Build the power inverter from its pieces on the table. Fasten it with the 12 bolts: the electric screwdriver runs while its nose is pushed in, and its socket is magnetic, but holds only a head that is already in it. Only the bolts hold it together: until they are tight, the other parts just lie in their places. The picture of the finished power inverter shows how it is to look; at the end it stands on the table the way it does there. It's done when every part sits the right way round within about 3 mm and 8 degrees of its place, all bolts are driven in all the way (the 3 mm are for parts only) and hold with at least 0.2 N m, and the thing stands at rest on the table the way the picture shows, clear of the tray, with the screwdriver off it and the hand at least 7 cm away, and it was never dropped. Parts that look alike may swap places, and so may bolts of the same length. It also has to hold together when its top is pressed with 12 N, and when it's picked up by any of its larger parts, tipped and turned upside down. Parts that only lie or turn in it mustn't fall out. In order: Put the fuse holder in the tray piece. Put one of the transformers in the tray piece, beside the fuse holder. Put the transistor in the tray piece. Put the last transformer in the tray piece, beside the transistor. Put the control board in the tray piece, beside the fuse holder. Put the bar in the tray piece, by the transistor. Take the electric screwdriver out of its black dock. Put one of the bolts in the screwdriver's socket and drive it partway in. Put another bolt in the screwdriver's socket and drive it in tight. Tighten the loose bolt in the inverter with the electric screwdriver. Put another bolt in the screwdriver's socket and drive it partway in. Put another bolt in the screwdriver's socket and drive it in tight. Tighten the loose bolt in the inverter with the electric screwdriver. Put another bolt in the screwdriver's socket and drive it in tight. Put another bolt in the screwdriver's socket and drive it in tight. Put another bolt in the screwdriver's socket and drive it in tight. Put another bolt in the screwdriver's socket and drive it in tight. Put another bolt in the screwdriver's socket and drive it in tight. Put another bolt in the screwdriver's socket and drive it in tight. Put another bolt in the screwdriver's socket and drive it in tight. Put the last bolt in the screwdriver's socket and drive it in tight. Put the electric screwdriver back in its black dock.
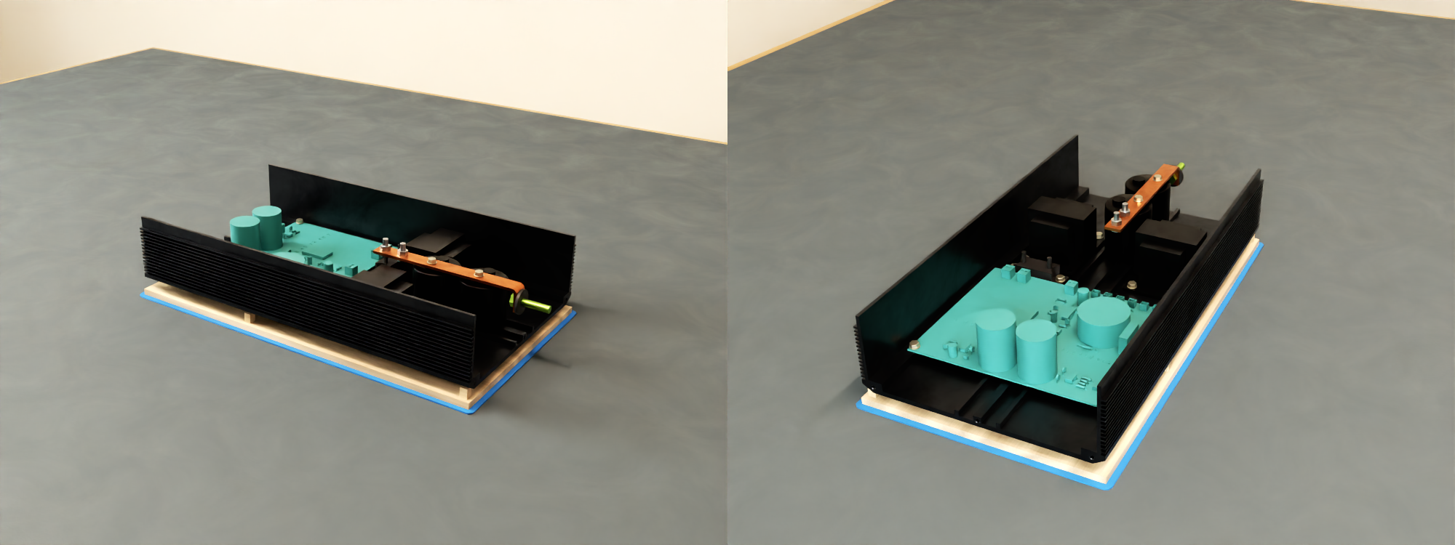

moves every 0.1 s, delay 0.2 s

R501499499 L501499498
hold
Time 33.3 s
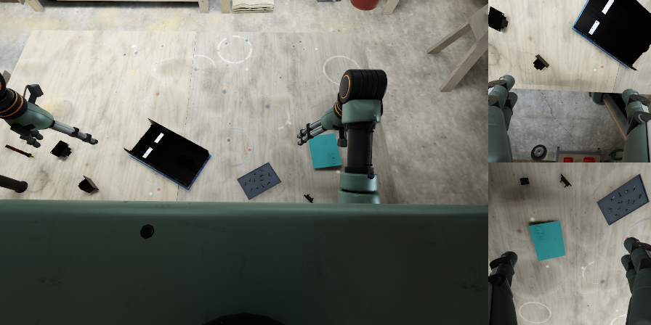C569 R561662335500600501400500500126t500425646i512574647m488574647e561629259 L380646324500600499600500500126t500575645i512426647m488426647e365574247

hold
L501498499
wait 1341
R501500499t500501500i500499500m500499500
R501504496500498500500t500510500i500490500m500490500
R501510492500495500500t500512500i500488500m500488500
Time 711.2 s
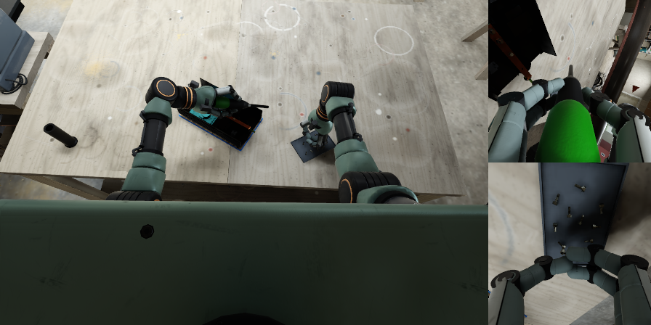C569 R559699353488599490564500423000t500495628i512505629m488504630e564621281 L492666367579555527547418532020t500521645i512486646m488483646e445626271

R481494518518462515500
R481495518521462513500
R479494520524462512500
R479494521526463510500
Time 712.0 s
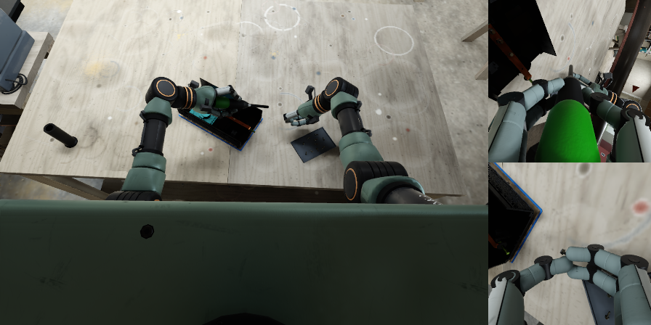C569 R541695371452586515584541535000t500495628i512505629m488504630e565618287 L492666367579556527547418532020t500521645i512486646m488483646e445626271

R482494516527478500500
R489496510518486500500
R495498504510492499500
R498498501
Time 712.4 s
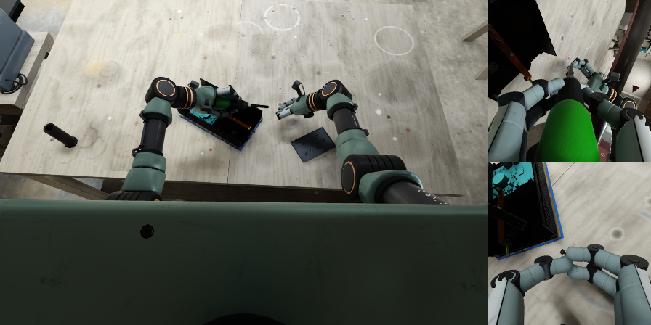C569 R533693380441575529562519576000t500495628i512504629m488504630e564616290 L492666367579555527547418532020t500521645i512486646m488483646e445626271

R499498499502499500500
hold
R500498498
hold
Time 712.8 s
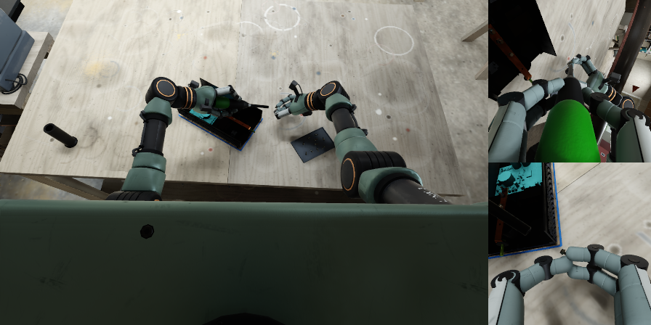C569 R532693381440574531558513580000t500495628i512504629m488504630e564616290 L492666367579555527547418532020t500521645i512486646m488483646e445626271

hold
hold
hold
hold
hold
hold
hold
hold
hold
hold
hold
hold
hold
hold
hold
hold
hold
hold
hold
hold
hold
hold
hold
hold
hold
hold
hold
Li500524488
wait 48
R498497497 L500498499498499499500
R495494496 L500498499496497499500
R490492495500501500500 L499498498493495498500
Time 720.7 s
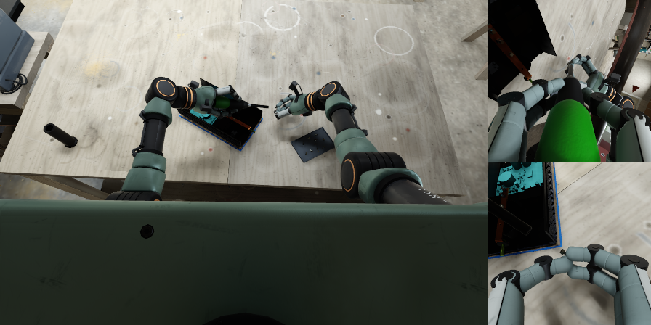C569 R532693381440574531558514580000t500495628i512504629m488504630e564616289 L492666367579555527547418533020t500521645i512486646m488483646e445626271

R487490494 L499498498490493496500
R487490493 L499499499491494497500
R490492494499500500500 L499499499494496498500
R493495496 L500498499497498499500
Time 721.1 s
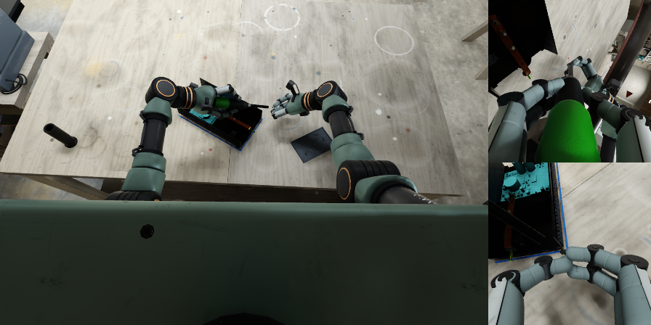C569 R527690379440574532559514580000t500495628i512504629m488504630e561620284 L492666367579555527540421546020t500521645i512486646m488483646e445626271

R497495498500500500500
R499497498
hold
hold
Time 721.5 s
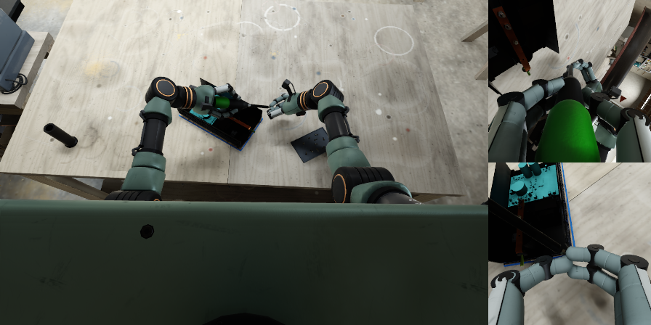C569 R525688378441574531559514579000t500495628i512504629m488504630e560620283 L492666367579556527538422550020t500521645i512486646m488483646e445626271

hold
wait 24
R499498499
R498498499
R497497499
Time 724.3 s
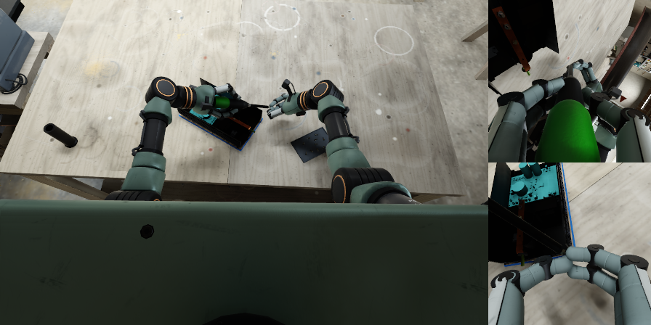C569 R525688378441574531559514580000t500495628i512504629m488504630e560620283 L492666367579556527538422550020t500521645i512486646m488483646e445626271

hold
R499499498 L500498499499499499500
R499499498 L500498499498499499500
R499499498 L500498499498499500500
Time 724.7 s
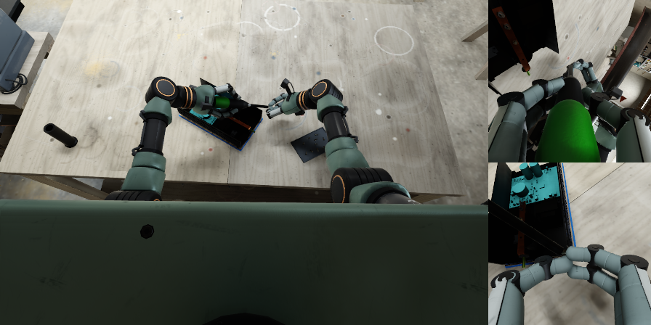C569 R524688378441574531559514579000t500495628i512505629m488504630e559620283 L492666367579555527537422551020t500521645i512486646m488483646e445626271

R499499498 L500498499498499500500
R499498498 L501498498498499499500
L500498498499499499500
R500497499 L500498499499499499500
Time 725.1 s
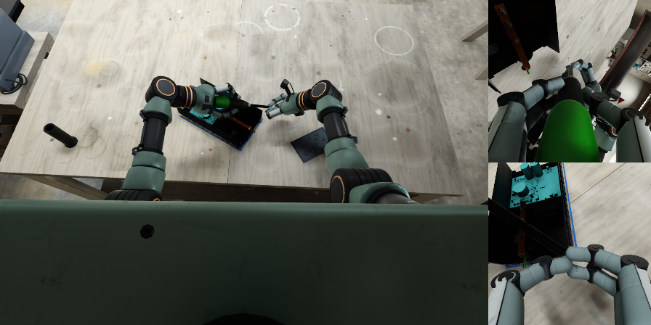C569 R524688377441574531559514579000t500495628i512505629m488504630e559621282 L492666367579556526536424554020t500521645i512486646m488483646e445626271

L500498499498499499500
R500497499 L500498499498498499500
hold
L500499498498499499500
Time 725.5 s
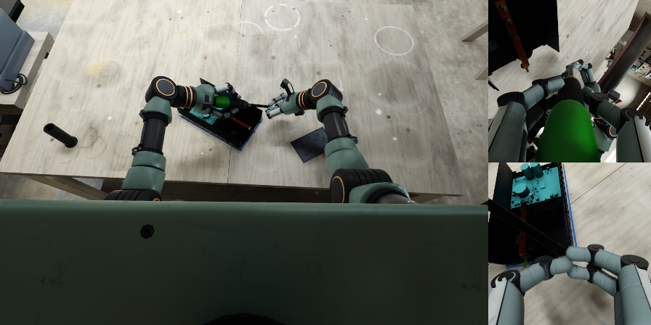C569 R524687378441574531559514580000t500495628i512505630m488504630e559621282 L492666367579555527533425557020t500521645i512486646m488483646e445626271

R499498498
L500499498498499500500
L500498498498498500500
L500498499498499499500
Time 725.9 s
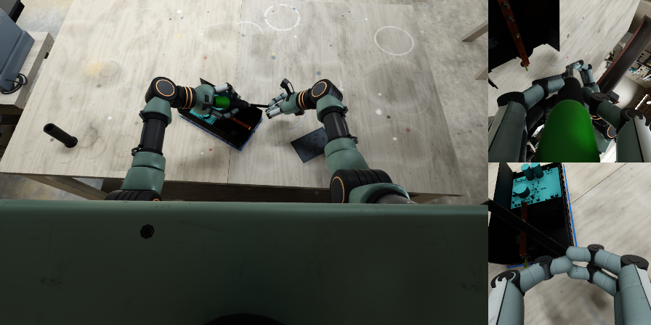C569 R524687377441574531559514580000t500495628i512505630m488504630e559621282 L492666367579555527532426559020t500521645i512486646m488483646e445626271

R499498499 L500499499498499499500
R499499499
hold
hold
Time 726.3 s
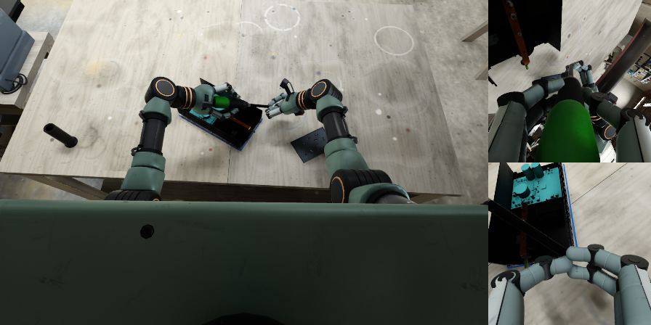C569 R523687377441574531559514580000t500495628i512505630m488504630e559621282 L492666367579555527530427561020t500521645i512486646m488483646e444626271

hold
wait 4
R501499499i500499500
R502499499m500499500
R502500499t500500501m500500501
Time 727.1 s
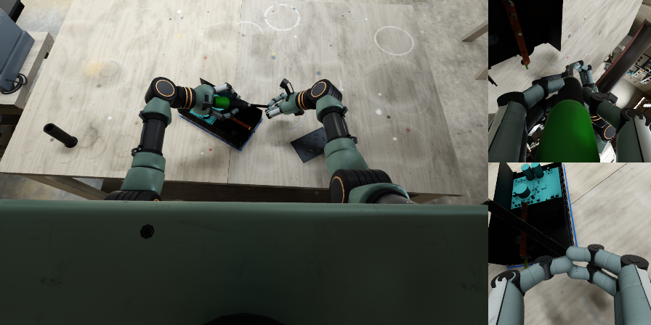C569 R523687377440574531559514580000t500495628i512505630m488504630e559621282 L492666367579555527530427561020t500521645i512486646m488483646e445626271

R502500499i500500501
R503500500
R502500500m500499499
hold
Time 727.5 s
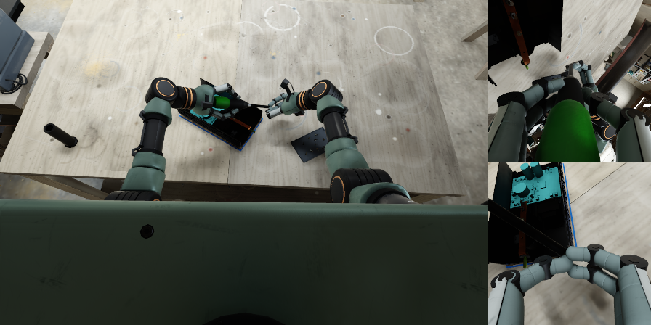C569 R524687378441574531559514580000t500494629i512505630m488505631e559620283 L492666367579555527530427561020t500521645i512486646m488483646e445626271

hold
hold
hold
hold
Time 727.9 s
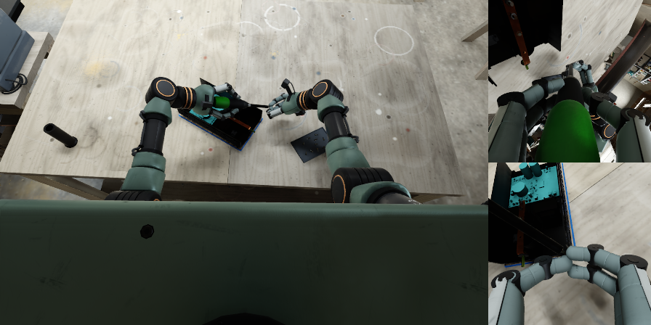C569 R524688378441574531559514580000t500494629i512505631m488504630e560620283 L492666367579555527530427561020t500521645i512486646m488483646e445626271

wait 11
R500500499t500499500m500501500 L499497499
Rt500497500i500503500m500503500 L497496498
Rt500494500i500506500m500506500 L494494497500501501500
Rt500493500i500507500m500507500 L490493497
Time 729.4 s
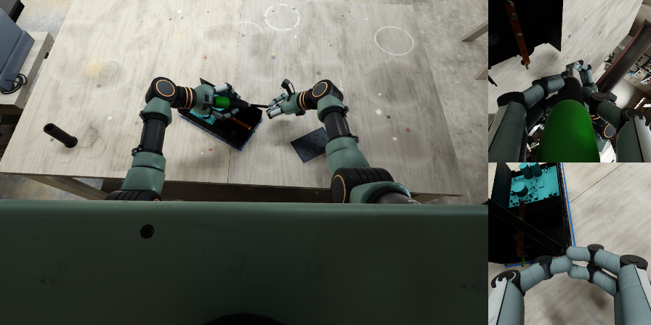C569 R524688378441574531559514580000t500494629i512505631m488505631e559620283 L492666367579555527530427561020t500521645i512486646m488483646e444626271

L485491499500501504500
Ri500503500 L478489503499503509500
L471486509499505515500
L464484514498506520500
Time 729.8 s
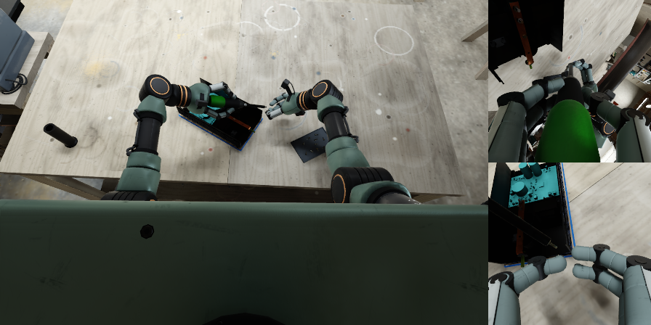C569 R524688378441574531559514580007t500487629i512511631m488512630e560620283 L487663366577559525534429561020t500521645i512486646m488483646e441626272

L461484517497505522500
L460484519496505523500
L460484518495504524500
L460484518494503524500
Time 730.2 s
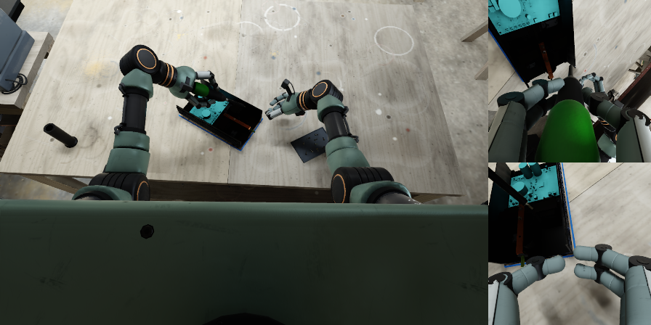C569 R524688378441574531559514580008t500486629i512512631m488512631e560620283 L470658373558580517558445560020t500521645i512486646m488483646e437619285

L461484517494502523500
L462484516494500523500
L463485516494499523500
L467487514494499521500
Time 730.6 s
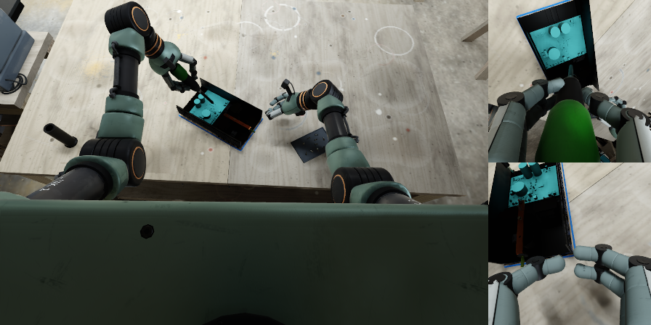C569 R524688378441574531559514580008t500486629i512512631m488512631e560620283 L452652380528596507575473561020t500521645i512486646m488483646e438609299

L474489511495499516500
L483492506497499511500
R500498498 L491495502499499506500
hold
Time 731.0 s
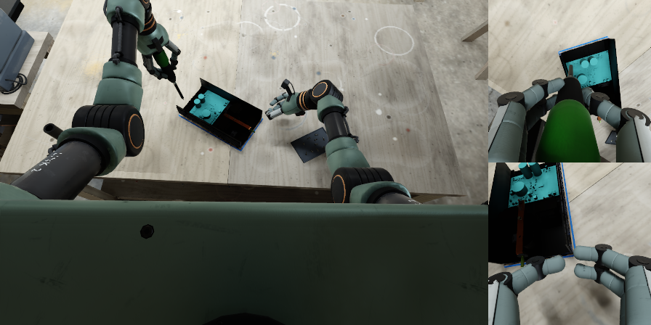C569 R524688378441574531559514579008t500486629i512512631m488512631e560620282 L438647386501600499577500564020t500521645i512486646m488483646e439599307

hold
hold
L501498499
hold
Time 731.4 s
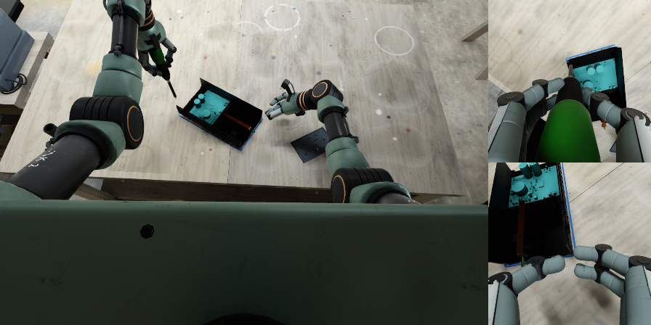C569 R524688378441574531559514580008t500486629i512512631m488512631e560620282 L437647387498600499577502564020t500521645i512486646m488483646e440599308

hold
B499497500
B496488500
B492475500
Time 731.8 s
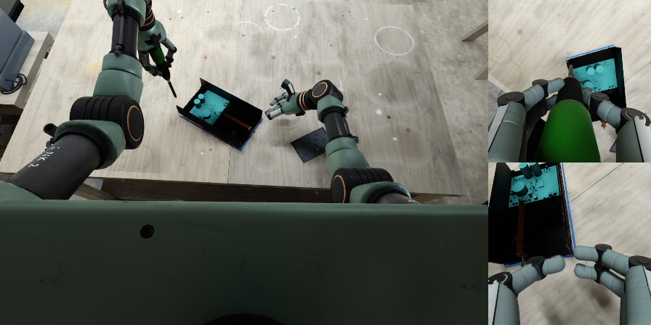C569 R524688377441574531559514580008t500486629i512512631m488512631e560620282 L437647387498600499577502564020t500521645i512486646m488483646e440599308

B488464500
L507495496500500501500 B485453500
B482445500
L503496498 B481442500
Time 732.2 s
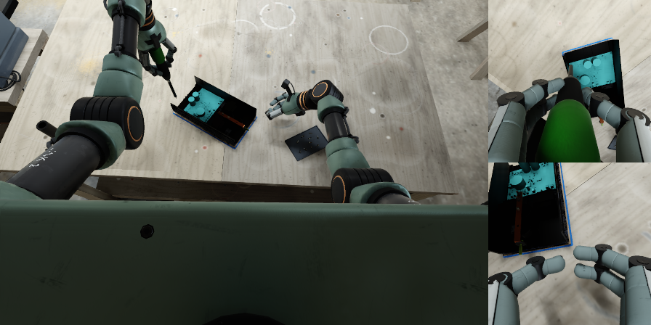C569 R526688377441575531559514579009t500486629i512512631m488512631e565620280 L438648386499600498577502564020t500521645i512486646m488483646e445599306

B480440500
B481441500
B481444499
B483450499
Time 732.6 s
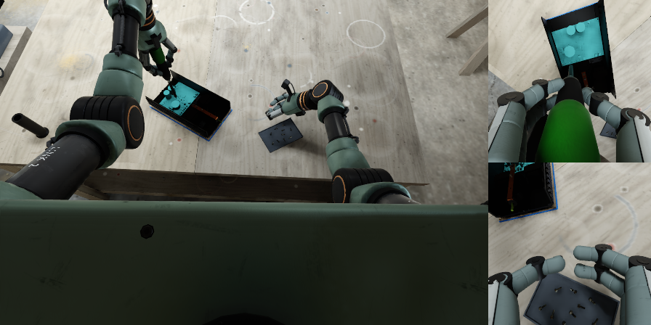C569 R524688378441574531559514580009t500486629i512512631m488512631e562620281 L437647387498600498577503564020t500521645i512486646m488483646e442598307

B486457500
B490467500
B493479500
Li500523489 B497491500
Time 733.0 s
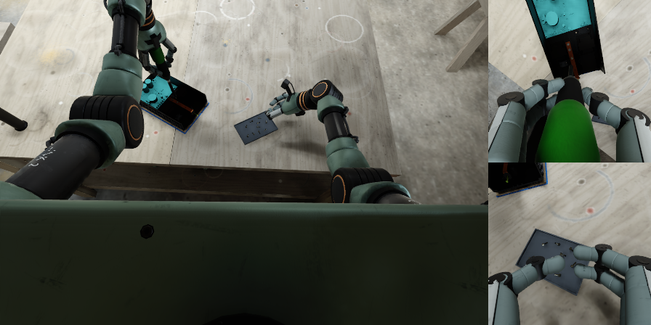C569 R524688378440574531559514580009t500486629i512512631m488512631e559620283 L436647387498600498577503564020t500521645i512486646m488483646e439598308

hold
hold
hold
hold
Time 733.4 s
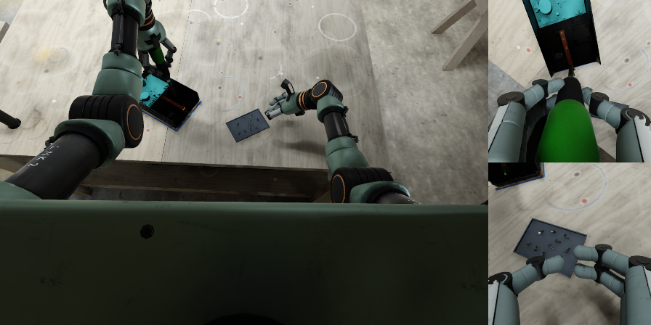C569 R524688378441574531559514580009t500486629i512512631m488512631e559620283 L436647387498600498577503564020t500521645i512486646m488483646e439598308

hold
hold
hold
hold
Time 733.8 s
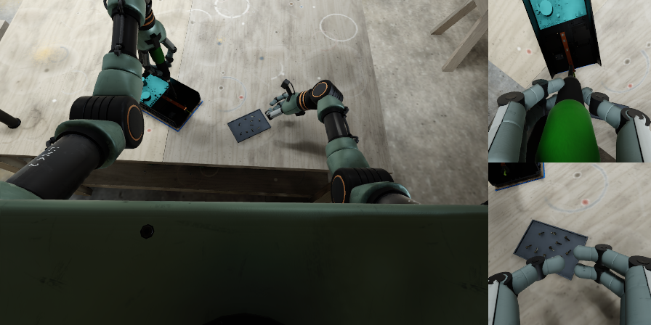C569 R524688378441574531559514580009t500486629i512512631m488512631e559620282 L437647387498600498577503564020t500521645i512486646m488483646e439598308

hold
hold
hold
hold
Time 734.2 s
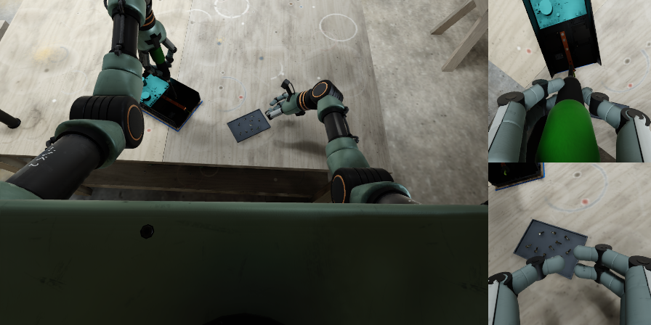C569 R525688378441574531559514580009t500486629i512512631m488512631e560620282 L437647387498600498577503564020t500521645i512486646m488483646e440598308

hold
hold
hold
hold
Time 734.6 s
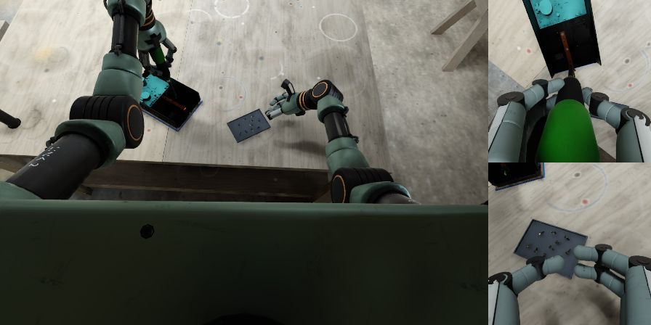C569 R524688378441574531559514580009t500486629i512512631m488512631e560620282 L437647387498600498577503564020t500521645i512486646m488483646e440598308

hold
hold
hold
hold
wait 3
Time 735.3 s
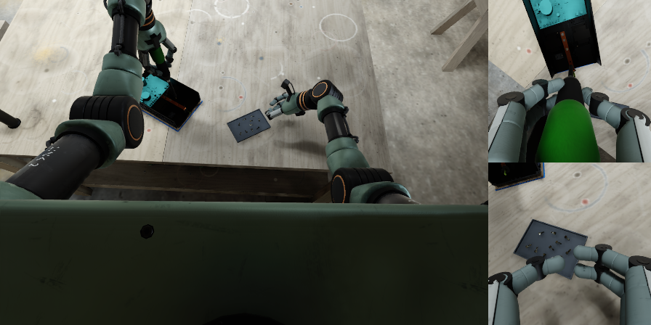C569 R524688378441574531559514580009t500486629i512512631m488512631e560620282 L437647387498600498577503564020t500521645i512486646m488483646e440598308

hold
hold
hold
hold
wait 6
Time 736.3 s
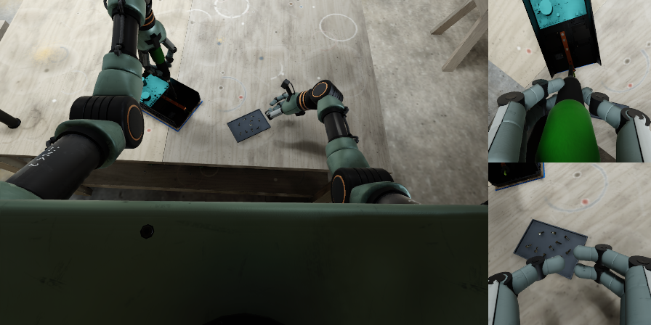C569 R524688378441574531559514580009t500486629i512512631m488512631e560620282 L437647387498600498577503564020t500521645i512486646m488483646e440598308

hold
hold
hold
hold
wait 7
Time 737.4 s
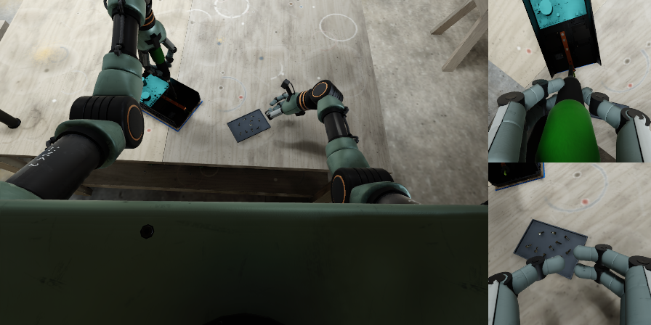C569 R524688378441574531559514580009t500486629i512512631m488512631e560620282 L437647387498600498577503564020t500521645i512486646m488483646e440598308

hold
hold
hold
hold
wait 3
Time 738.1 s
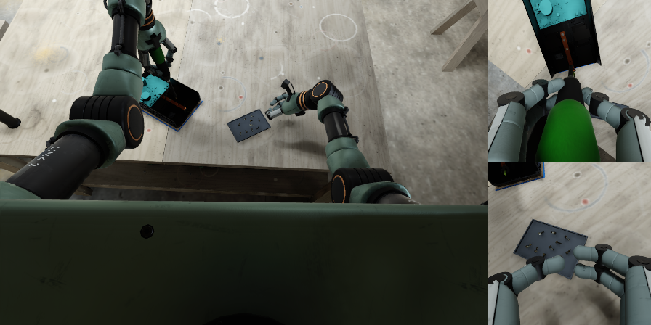C569 R524688378441574531559514580009t500486629i512512631m488512631e560620282 L437647387498600498577503564020t500521645i512486646m488483646e440598308

hold
hold
hold
hold
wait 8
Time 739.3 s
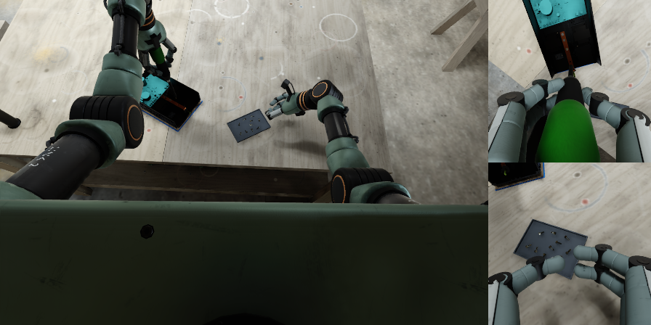C569 R524688378441574531559514580009t500486629i512512631m488512631e560620282 L437647387498600498577503564020t500521645i512486646m488483646e440598308

hold
hold
hold
hold
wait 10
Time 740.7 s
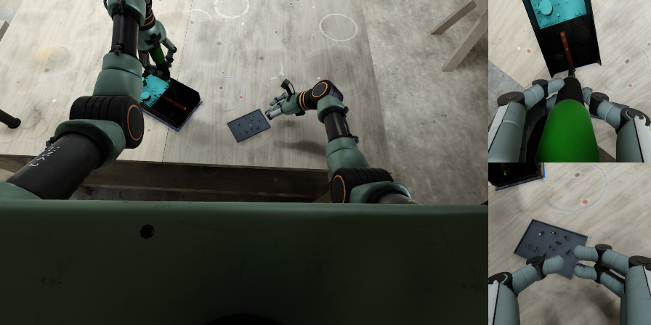C569 R524688378441574531559514580009t500486629i512512631m488512631e560620282 L437647387498600498577503564020t500521645i512486646m488483646e440598308

hold
hold
hold
hold
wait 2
